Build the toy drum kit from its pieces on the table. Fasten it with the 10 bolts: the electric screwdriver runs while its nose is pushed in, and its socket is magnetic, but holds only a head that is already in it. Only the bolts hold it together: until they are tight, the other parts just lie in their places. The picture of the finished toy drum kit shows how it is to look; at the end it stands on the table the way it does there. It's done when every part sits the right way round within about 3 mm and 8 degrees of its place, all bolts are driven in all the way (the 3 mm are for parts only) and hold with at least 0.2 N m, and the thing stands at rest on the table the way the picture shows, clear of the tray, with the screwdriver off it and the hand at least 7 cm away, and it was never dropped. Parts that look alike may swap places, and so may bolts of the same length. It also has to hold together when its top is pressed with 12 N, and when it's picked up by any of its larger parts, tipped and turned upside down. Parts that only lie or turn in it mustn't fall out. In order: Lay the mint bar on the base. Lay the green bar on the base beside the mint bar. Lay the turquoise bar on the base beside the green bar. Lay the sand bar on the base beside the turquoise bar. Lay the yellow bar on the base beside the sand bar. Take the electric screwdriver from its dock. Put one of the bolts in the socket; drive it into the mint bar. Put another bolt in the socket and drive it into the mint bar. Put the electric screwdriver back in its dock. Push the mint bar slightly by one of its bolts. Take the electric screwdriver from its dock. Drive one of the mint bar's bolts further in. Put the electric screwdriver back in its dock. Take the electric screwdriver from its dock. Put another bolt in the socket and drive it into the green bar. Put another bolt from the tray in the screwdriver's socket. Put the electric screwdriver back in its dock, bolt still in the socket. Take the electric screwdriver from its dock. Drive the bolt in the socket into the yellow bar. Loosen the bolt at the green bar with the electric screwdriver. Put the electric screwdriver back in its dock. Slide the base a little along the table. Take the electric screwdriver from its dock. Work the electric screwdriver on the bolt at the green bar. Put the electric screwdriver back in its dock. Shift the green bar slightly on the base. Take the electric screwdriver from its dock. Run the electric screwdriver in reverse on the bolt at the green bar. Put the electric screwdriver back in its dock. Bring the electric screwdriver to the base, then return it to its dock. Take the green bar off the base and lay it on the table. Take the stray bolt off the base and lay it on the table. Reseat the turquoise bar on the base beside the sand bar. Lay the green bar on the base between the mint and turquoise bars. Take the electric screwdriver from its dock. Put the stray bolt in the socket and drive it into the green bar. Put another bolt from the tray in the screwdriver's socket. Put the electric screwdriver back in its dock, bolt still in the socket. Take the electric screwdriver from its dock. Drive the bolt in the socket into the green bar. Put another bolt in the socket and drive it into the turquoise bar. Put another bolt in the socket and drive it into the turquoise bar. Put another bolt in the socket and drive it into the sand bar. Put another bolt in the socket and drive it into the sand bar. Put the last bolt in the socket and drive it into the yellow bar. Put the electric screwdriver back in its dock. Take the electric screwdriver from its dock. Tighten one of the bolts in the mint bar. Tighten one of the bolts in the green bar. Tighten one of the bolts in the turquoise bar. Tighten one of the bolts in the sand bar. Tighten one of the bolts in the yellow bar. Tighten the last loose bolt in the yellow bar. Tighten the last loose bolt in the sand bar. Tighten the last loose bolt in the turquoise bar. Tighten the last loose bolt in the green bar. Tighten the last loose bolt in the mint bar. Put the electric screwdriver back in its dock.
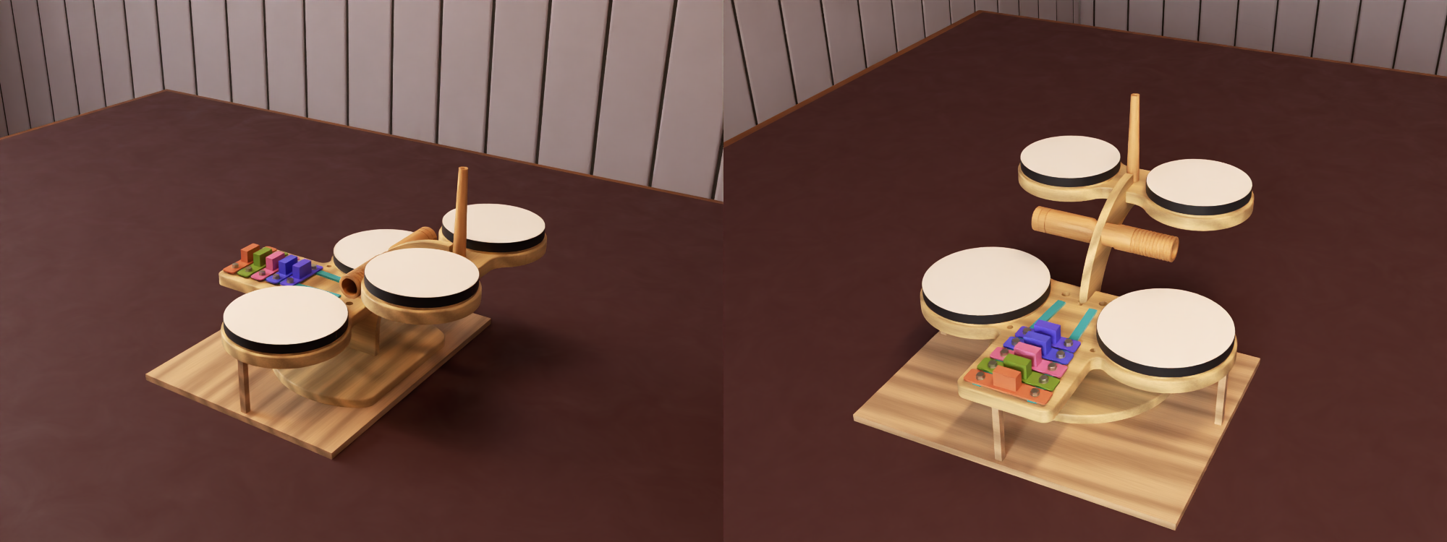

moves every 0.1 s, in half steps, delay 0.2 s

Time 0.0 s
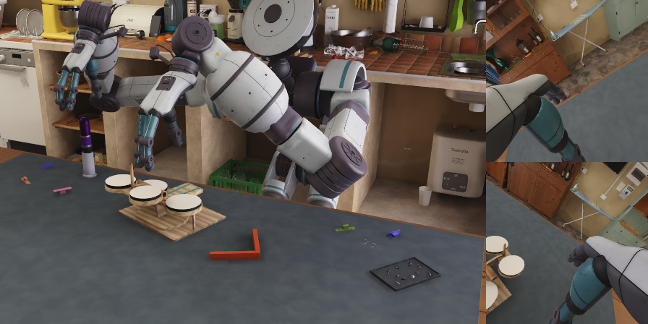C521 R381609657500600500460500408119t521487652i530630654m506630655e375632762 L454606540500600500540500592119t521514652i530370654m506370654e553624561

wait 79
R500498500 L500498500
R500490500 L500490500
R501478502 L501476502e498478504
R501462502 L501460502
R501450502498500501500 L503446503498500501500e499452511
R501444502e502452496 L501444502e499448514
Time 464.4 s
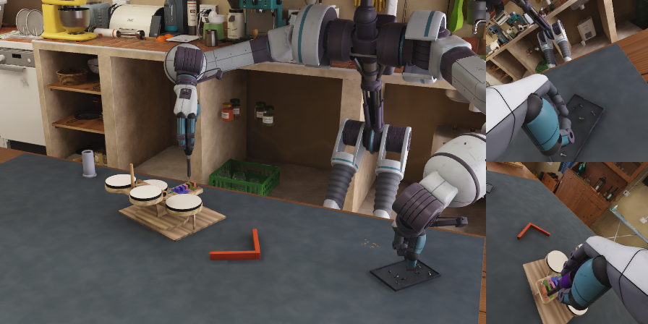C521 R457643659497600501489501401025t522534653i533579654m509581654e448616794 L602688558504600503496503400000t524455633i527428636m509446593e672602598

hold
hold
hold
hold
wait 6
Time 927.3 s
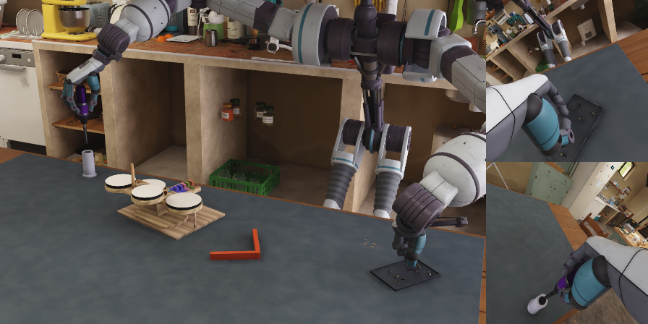C521 R363636716496600502406497466024t522536653i533579654m509582654e455545813 L602689558504600503496503400000t524455633i527428636m509446593e671601599

R499554498
R502556499
R502554499
R502548499
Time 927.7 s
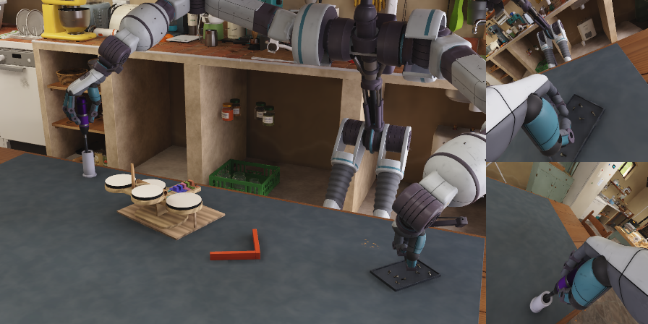C521 R363646716496600502406497466024t522536653i533579654m509582654e453552812 L602689558504600503496503400000t524455633i527428636m509446593e671601599

R503536501
R501524502
R501512502
hold
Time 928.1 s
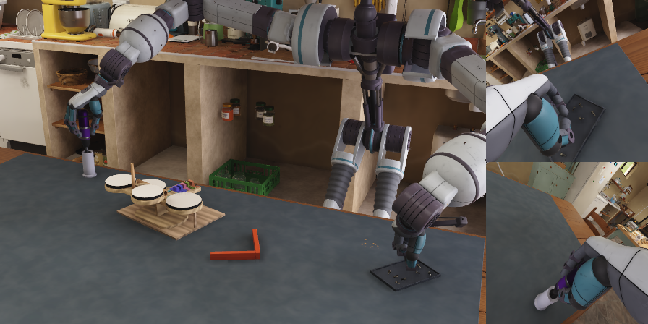C521 R363655716496600502406497466024t522536653i533579654m509582654e451556811 L601689558504600503496503400000t524455633i527428636m509446593e671601599

hold
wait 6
R502498499
R503502501
R503508501
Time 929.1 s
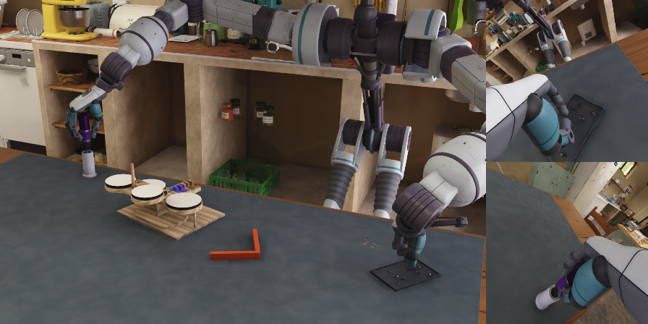C521 R363657716496600502406497466024t522536653i533579654m509582654e451557811 L602689558504600503496503400000t524455633i527428636m509446593e671601599

R501512502
R500514500
R501514502
R501512502
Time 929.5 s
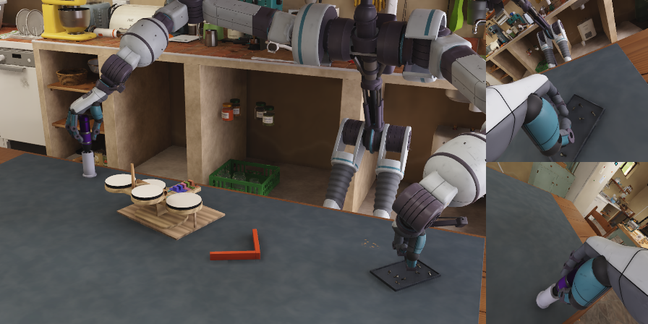C521 R363659716496600502406497466024t522536653i533579654m509582654e451558811 L602689558504600503496503400000t524455633i527428636m509446593e671601599

R500506500
hold
R502498499
hold
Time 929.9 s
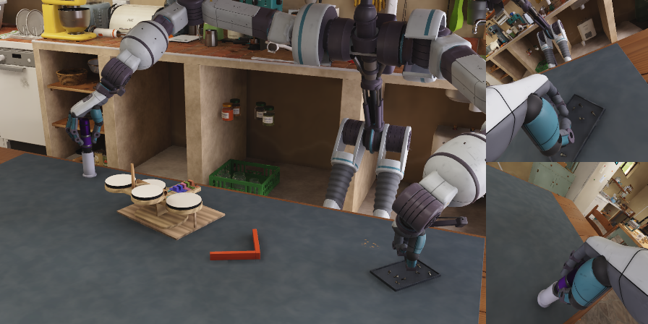C521 R363661717496600502406497466024t522536653i533579654m509582654e450560811 L602689558504600503496503400000t524455633i527428636m509446593e671601599

hold
Rt500521493
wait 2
Rt501522493
R501498502
R501500502
hold
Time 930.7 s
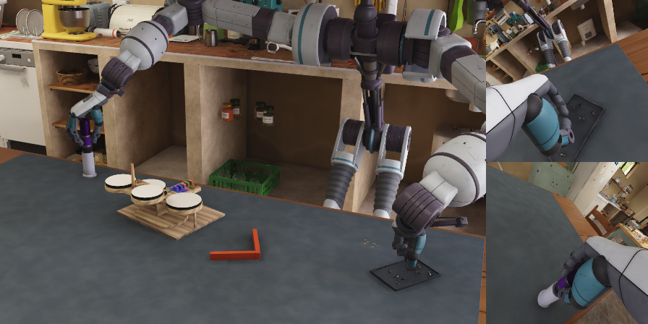C521 R363661717496600502406497466024t522536653i533579654m509582654e451559811 L602689558504600503496503400000t524455633i527428636m509446593e671601599

hold
hold
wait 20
Re500510504
Re502520511
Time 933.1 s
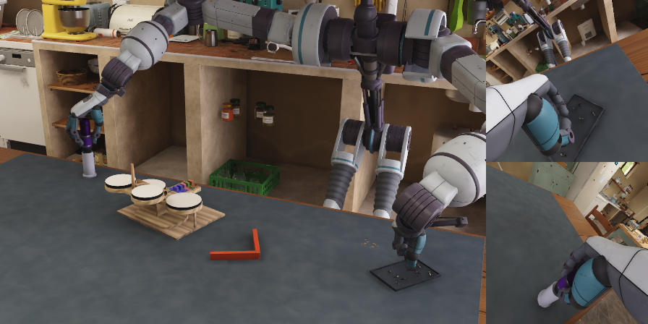C521 R363662717496600502406497466024t522536653i533579654m509582654e451559811 L602689558504600503496503400000t524455633i527428636m509446593e671601599

Re500524512
Re502522511
Rm499484493e501522509
hold
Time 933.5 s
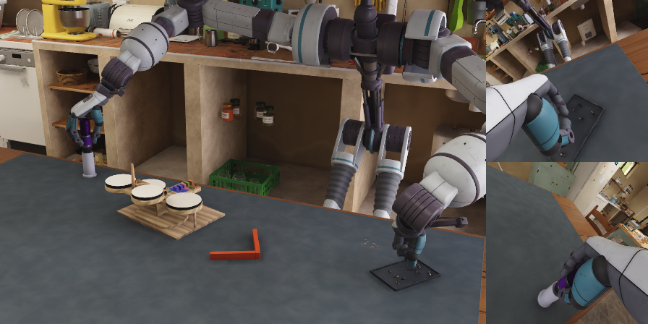C521 R363661717496600502406497466024t522536653i533579654m509582654e451564813 L602688558504600503496503400000t524455633i527428636m509446593e671601599

Ri499492498e501518509
Rt500523493
R500498500e501520506
hold
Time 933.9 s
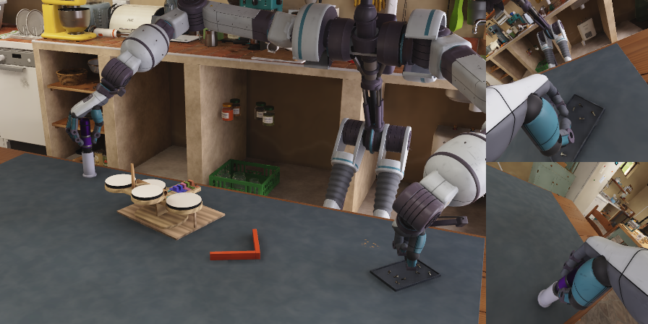C521 R363662717496600502406497466024t522536653i533579654m508582654e451567815 L602688558504600503496503400000t524455633i527428636m509446593e671601599

Re501518506
hold
Re500516504
hold
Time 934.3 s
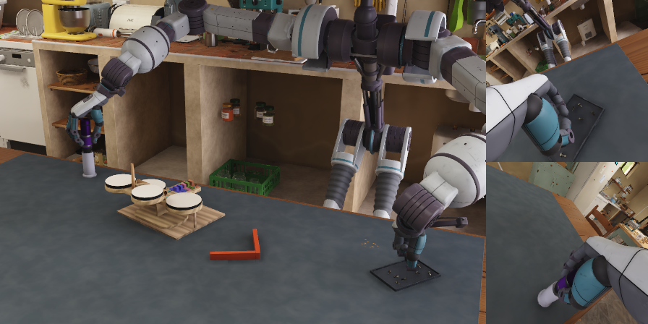C521 R364662717496600502406497466024t522536653i533579654m508582654e451570816 L602688558504600502496503400000t524455633i527428636m509446593e672601598

Re500514504
Rm500485494
Re500514504
hold
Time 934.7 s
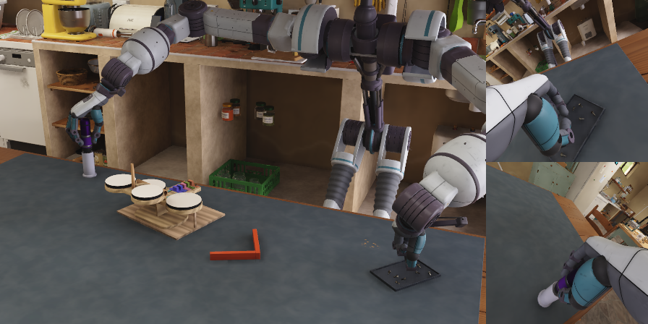C521 R364662717496600502406497466024t522536653i533579654m508582654e452573817 L602688558504600503496503400000t524455633i527428636m509446593e672601599

Rt500522493e501512502
Le502502499
Re500514504
hold
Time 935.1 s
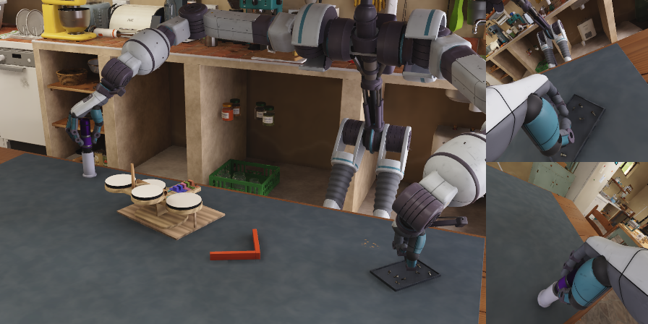C521 R363662717496600502406497466024t522536653i533579654m509582654e452575817 L602689558504600503496503400000t524455633i527428636m509446593e672602598

hold
Re502512503
Le498498501
Re500514504
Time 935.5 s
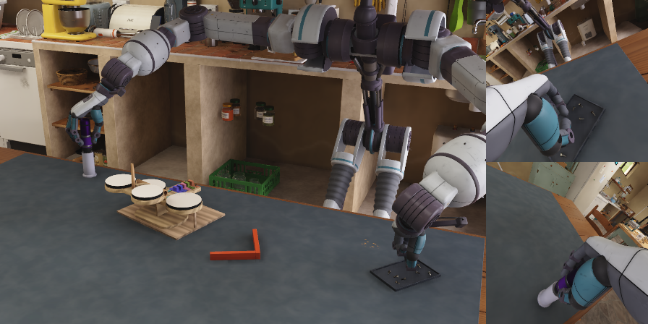C521 R363662717496600502406497466024t522536653i533579654m509582654e452577818 L601688558504600503496503400000t524455633i527428636m509446593e672602598

Le497490502
Re502522503
Rt500523493 Le498492501
Re502518503
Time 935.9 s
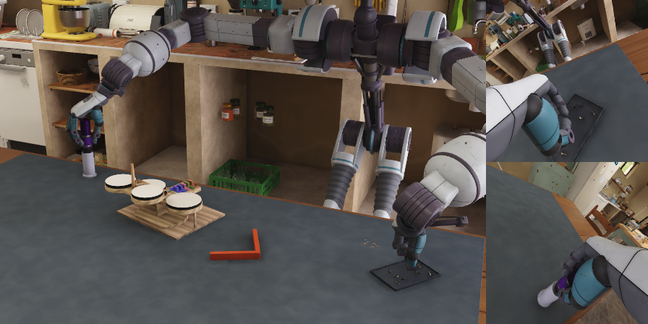C521 R364661717496600502406497466024t522536653i533579654m509582654e452578819 L602689558504600503496503400000t524455633i527428636m509446593e672601598

Rt500524493 Le497488502
Re502522503
Le497490502
Re502522503
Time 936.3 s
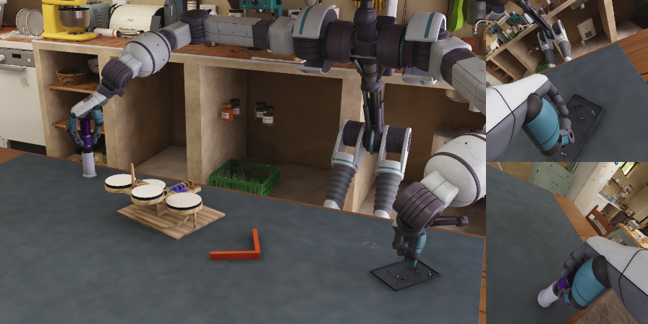C521 R364661717496600502406497466025t521535653i533579654m509582654e452580819 L602688558504600503496503400000t524455633i527428635m509446593e672601598

Rt500523493 Le497490502
Re502522503
Ri499493498 Le497490502
Rm500485494e502524503
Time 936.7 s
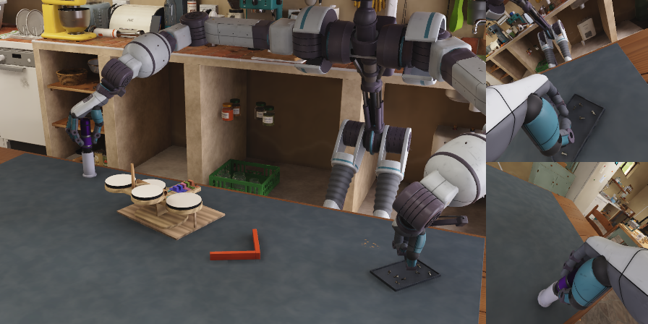C521 R364661717496600502406497466025t521535653i533579654m509582654e453582819 L602688558504600503496503400000t524455633i527428635m509446593e672601598

Le497490502
Rt501523493i498493498e502524503
Le497490502
Re502526503
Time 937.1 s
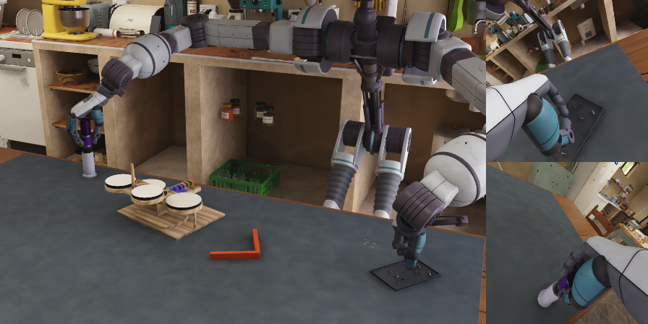C521 R364661717496600502406497466025t521535653i534579654m510582654e453584820 L602688558504600503496503400000t524455633i527428635m509446593e672601598

Rt501524492 Le495490503
Re504528502
Ri499492498 Le497488502
Rt501525492m499484494e504530502
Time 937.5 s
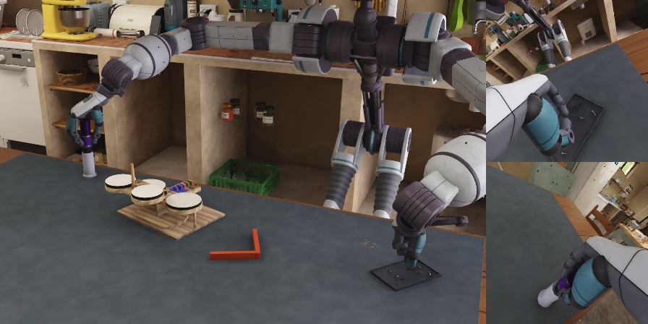C521 R364661717496600502406497466025t521535653i533579654m510582654e453586820 L602688558504600503496503400000t524455633i527428635m509446593e672601598

Rt502526492i498491498 Le495490503
Ri498491497m499483493e505532504
Re507528503 Le497490502
hold
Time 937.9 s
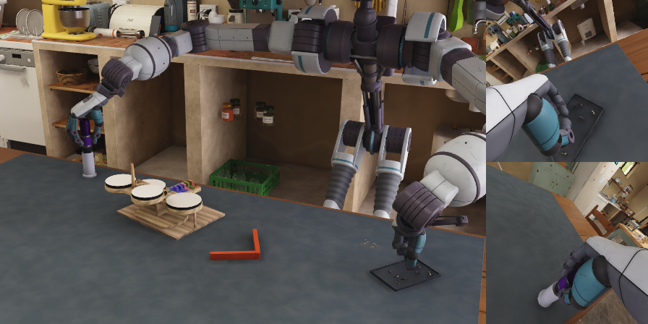C521 R363661716496600502406496466025t521536653i533579654m510582654e453589820 L601687557503600502496502400000t524455633i527428635m509446593e672601598

Rm499484494
hold
hold
hold
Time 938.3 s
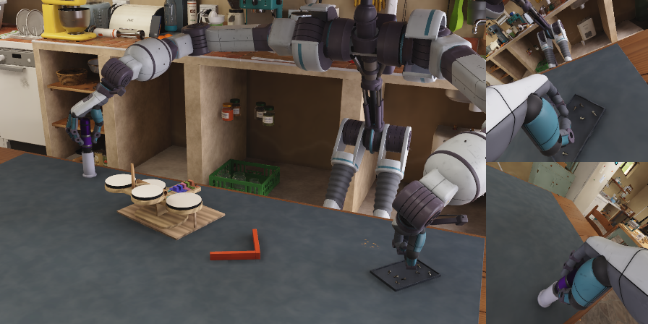C521 R363662717496600502406497466025t522535653i533579654m510582654e454593821 L602688558504600503496503400000t524455633i527428635m509446593e672601599

hold
hold
R500500500t501522493i499493498m499486495
Rt500509498i499497499m500494498
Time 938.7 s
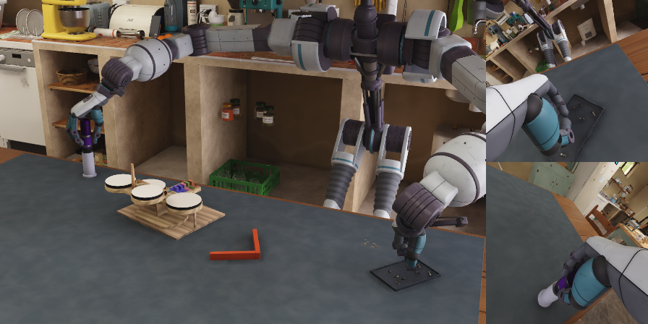C521 R364662717496600502406497466025t522535653i533579654m509582654e454593821 L602688558504600503496503400000t524455633i527428635m509446593e672601599

Rt500499500i500501500m501500500
R503500501m500501500
Ri500501500
R500500500t500499500i500501500m500501500
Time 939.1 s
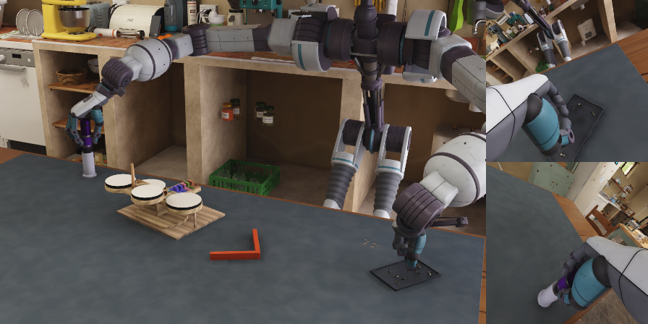C521 R364662717496600502406497466028t522533653i534581654m510584654e454593821 L602689558504600503496503400000t524455633i527428635m509446593e672601599

Rt500498500i500502500m500502500
Rt500493500i500506500m500506500
Rt500491500i500511500m500511500
Rt500489500i500512500m500511500
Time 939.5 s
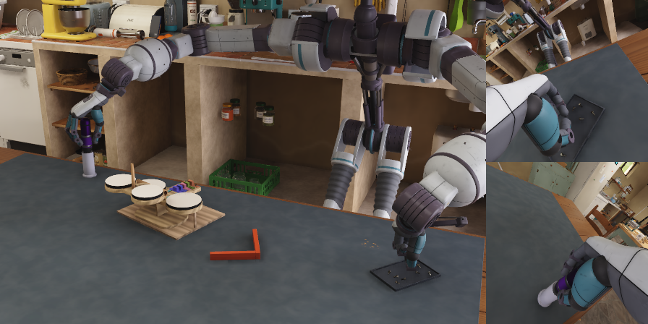C521 R364662717496600502406497466038t522529653i534586654m509588654e454593821 L602689558504600503496503400000t524455633i527428635m509446593e672601599

Rt500490500i500511500m500510500
Rt500492500i500508500m500507500
Rm500503500
hold
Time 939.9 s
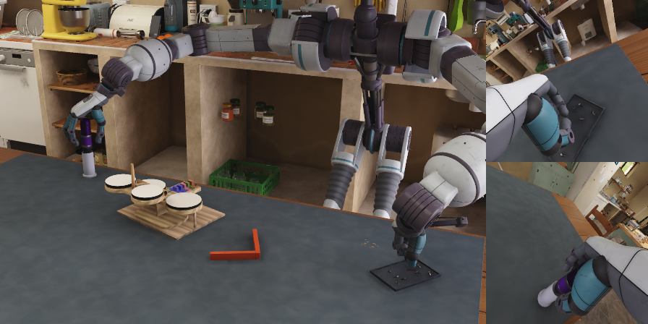C521 R364662717496600502406497466060t522518653i534598654m509600654e454593821 L602689558504600503496503400000t524455633i527428635m509446593e672601599

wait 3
R502500499
hold
R500500500
Re499492498
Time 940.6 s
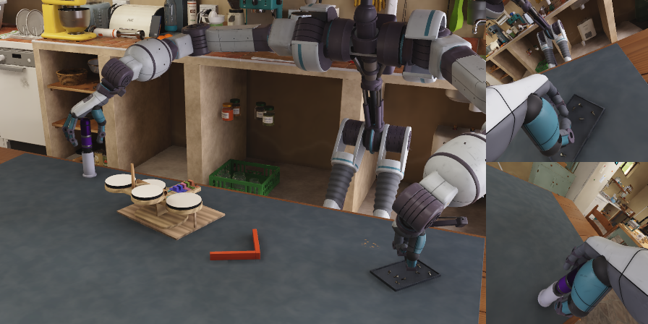C521 R364662717496600502406497466064t522516653i534600654m509601654e454593821 L602689558504600503496503400000t524455633i527428635m509446593e672601599

hold
R499496498
R501492502e499494503
R500478500
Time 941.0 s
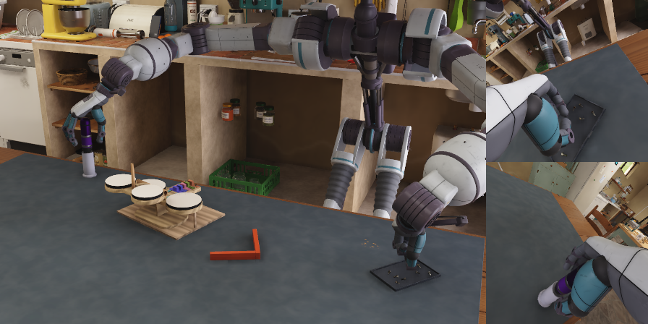C521 R364662717496600502406497466064t522516653i534600654m509601654e454591820 L602689558504600503496503400000t524455633i527428635m509446593e671601599

R501464502e500490504
R499444498
R500438500
R499430498
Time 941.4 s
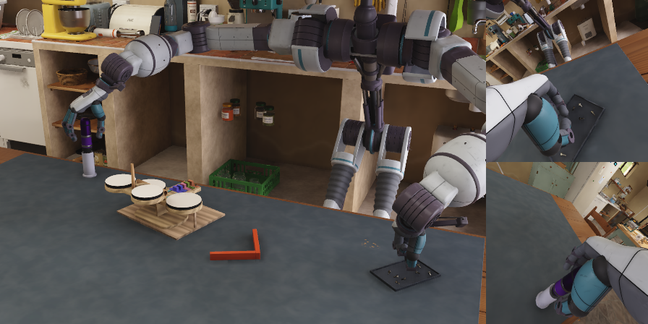C521 R364654717496600502406497466064t522516653i534600654m509601654e454590821 L602688558504600503496503400000t524455633i527428635m509446593e672601598

R499430498
R496432498t500499500
R497438499t500496500i500504500m500503500
R501442502t500494500i500506500m500506500
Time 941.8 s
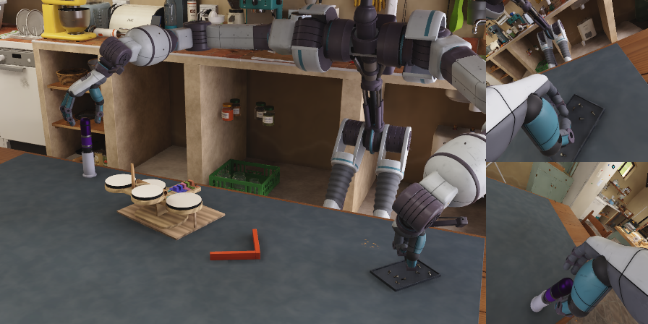C521 R363640717496600502406496466064t522516653i534600654m509601654e454589821 L602689558504600503496503400000t524455633i527428635m509446593e672601598

R504456502499500498500
R505474504497500495500t500497500
R503494505499500494500
R503506505500500496500
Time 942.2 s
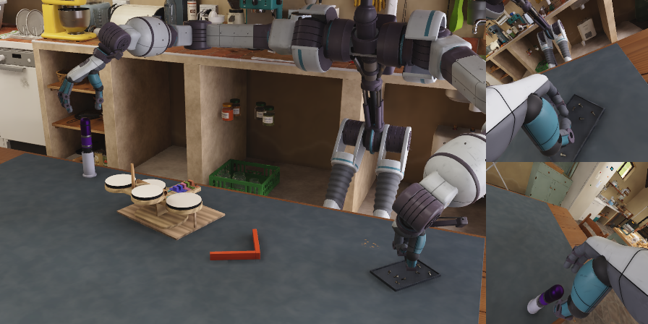C521 R364631717497600501406498466075t522511653i534606654m509606654e454588821 L602689558504600503496503400000t524455633i527428635m509446593e672601598

R502506503498500497500
R501504502
R500500500
hold
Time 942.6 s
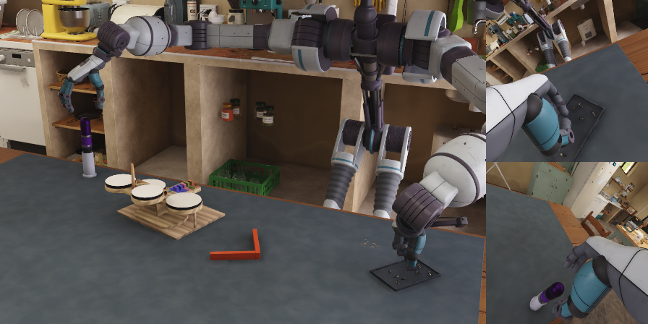C521 R365631718500600499406500466076t522510653i534606654m509607654e454589822 L602689558504600503496503400000t524455633i527428635m509446593e672601598

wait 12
R500502500t500503500i500496500m500497500
R499508498t500505500i500494500m500495500
R499520498498500501500t500505500
R496538500498500504500t500502500i500499500m500499500
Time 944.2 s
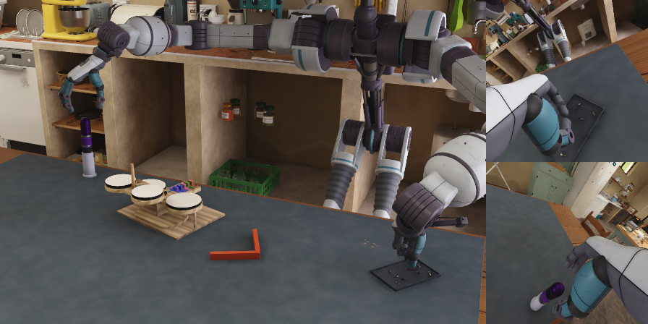C521 R365632718500600499406500466072t522512653i534604654m509605654e454588822 L602689558504600503496503400000t524455633i527428635m509446593e672601598

R494552501t500508500i500496500m499496500e504512507
R496560500498500501500t500515499i499493500m499493499 Le498498501
R498562501t500514499i499493500m500493499e502506503
R499560498t500494500i500503500m500502500 Le497492502
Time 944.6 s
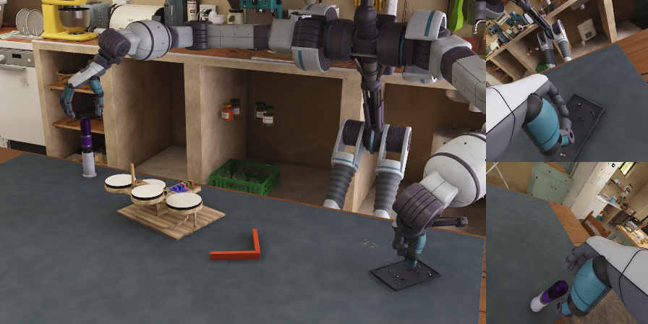C521 R364640718498600499406498466060t522519653i534599654m509600654e455589823 L602689558504600503496503400000t524455633i527428635m509446593e672602598

R500572504m500504501e502512499
R498558497m500504501
R500564500
R501552497
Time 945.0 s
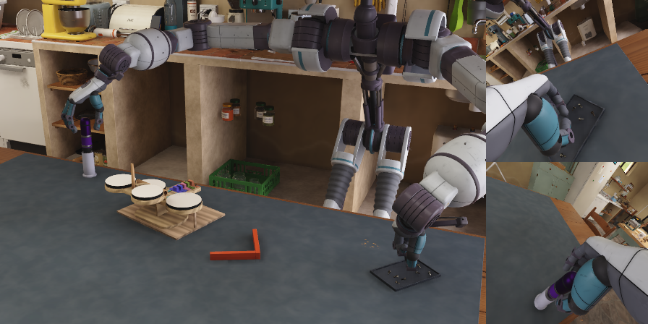C521 R363653717498600498406498466061t522518653i533599654m509600654e455590822 L601688558503600502496502400000t524455633i527428635m509446593e671601599

R502540499
R502530499
R500522500
R500512500
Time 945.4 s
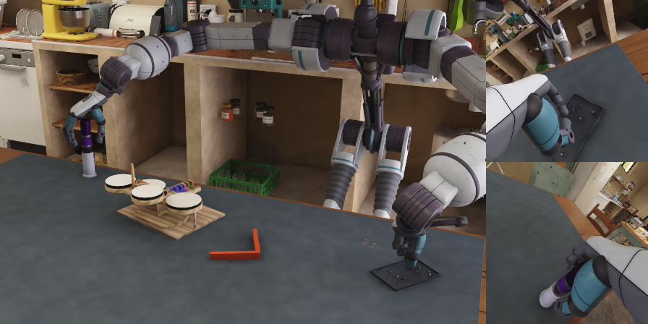C521 R363664717498600498406498466063t522516653i534600654m509600654e454589821 L602689558504600503496503400000t524455633i527428635m509446593e672601599

R498506501
hold
hold
hold
hold
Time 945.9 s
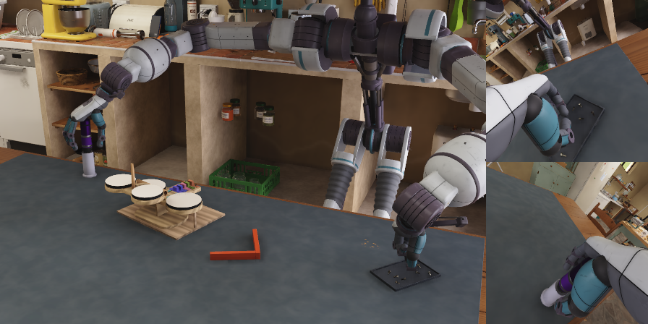C521 R363666717498600498406497466063t522516653i534600654m509600654e454589820 L602689558504600503496503400000t524455633i527428635m509446593e672601599

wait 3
Rt500505500i500497500m500497500
R500502500t500506500i500495500m500495500
R500500500t500506500i500493500m500493500
Rt500504500
Rt500504500i500495500m500495500
Ri500496500m500496500
Rt499500500i500500501m500499500
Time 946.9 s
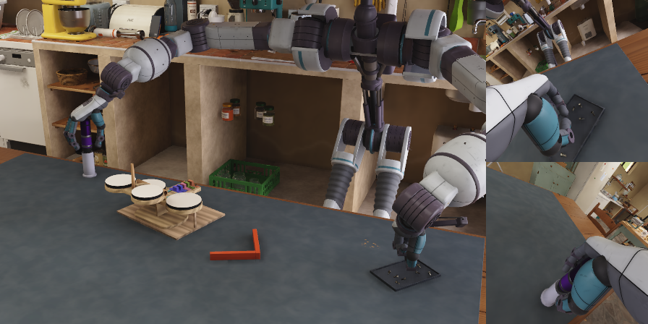C521 R363665717498600498406498466049t522523653i534593654m509593654e454589821 L602689558504600503496503400000t524455633i527428635m509446593e672601599

Rt500508499i500496500m500496499
Rt501516497i499492498m500492498
Rt501517497i499491498m500491498
Rt501514497i499492498m500492498
